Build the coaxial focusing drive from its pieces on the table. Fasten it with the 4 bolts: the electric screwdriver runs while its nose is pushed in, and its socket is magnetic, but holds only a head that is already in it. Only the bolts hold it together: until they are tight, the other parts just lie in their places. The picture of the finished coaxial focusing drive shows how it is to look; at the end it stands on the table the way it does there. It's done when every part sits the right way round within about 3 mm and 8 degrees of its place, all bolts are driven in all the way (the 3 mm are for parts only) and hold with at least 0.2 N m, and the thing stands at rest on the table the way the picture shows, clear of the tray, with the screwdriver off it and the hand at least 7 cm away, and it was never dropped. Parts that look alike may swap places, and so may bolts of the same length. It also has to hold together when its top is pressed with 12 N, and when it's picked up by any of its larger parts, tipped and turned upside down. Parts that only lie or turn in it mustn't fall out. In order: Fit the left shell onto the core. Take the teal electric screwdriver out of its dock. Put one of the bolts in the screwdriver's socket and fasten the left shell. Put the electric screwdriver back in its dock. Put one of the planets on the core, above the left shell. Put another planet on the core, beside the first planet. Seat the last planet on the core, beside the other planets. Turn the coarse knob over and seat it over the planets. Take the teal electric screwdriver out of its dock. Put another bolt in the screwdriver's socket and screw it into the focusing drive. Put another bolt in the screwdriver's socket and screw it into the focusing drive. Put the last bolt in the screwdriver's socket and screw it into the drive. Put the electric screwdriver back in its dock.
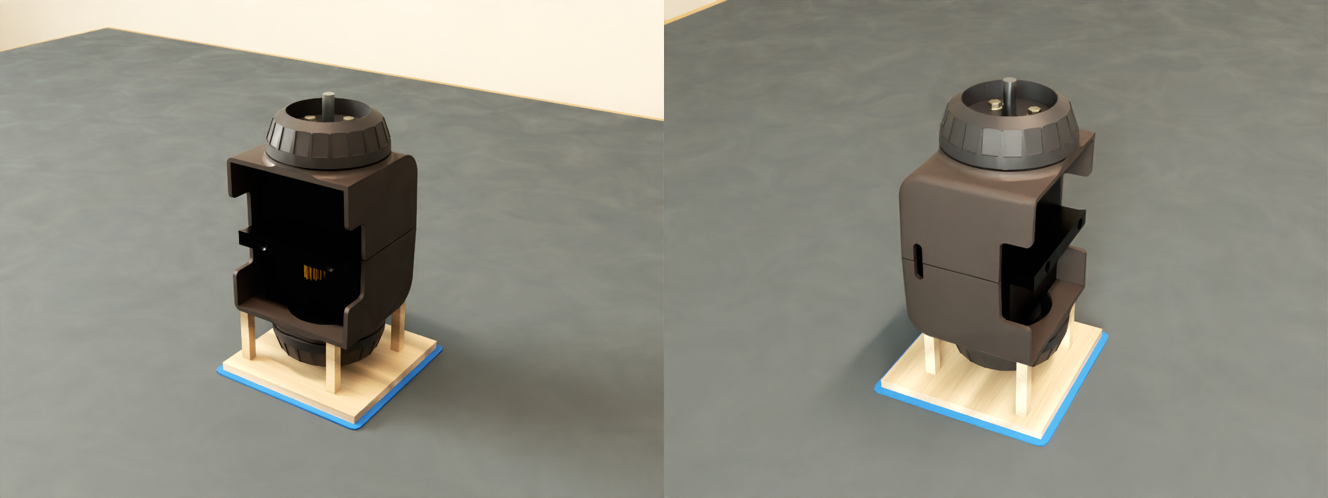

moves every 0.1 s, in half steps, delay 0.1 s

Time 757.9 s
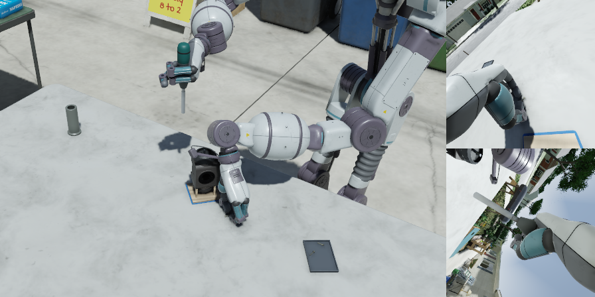C536 R463683584409502458542499409000t547574629i530548584m508547583e509687743 L520777542497600505449494586003t524459633i527425635m508446593e620727590

hold
L498504501
hold
Ri501508489 L498502501t500498500i500503500
Li500502499m500500499
Lt501496498i501504498m500500496
Lt501495498i501505498
Lm500500496
L500502500t500497499m500500496
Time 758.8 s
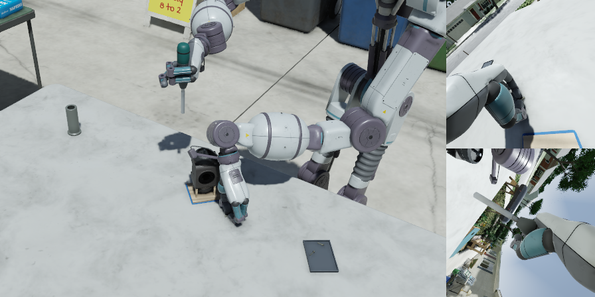C536 R463683583409502458542499409000t548574629i530548584m508547583e509687743 L520777542497600505449494586000t525455632i527429634m508446590e619727590

Lt500499500i500501500m500500496
L503502501t500498500i500502500m500500496
Lt500498500m500500496
Ri501508489 L502502499t500498500i500502500m500500496
Lt499502502i499498503m500500509
